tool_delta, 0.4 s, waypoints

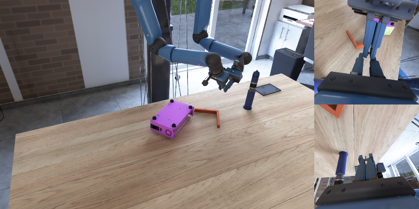R 363 661 1157, 41 83 38, -68 0 74, 6. L 374 686 1165, -60 57 -56, -68 0 73, 22. Base. Camera 1547, 0 56 83, 100 0 0

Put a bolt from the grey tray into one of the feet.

R498500493500500500494 L499500486500499502500 B500500500
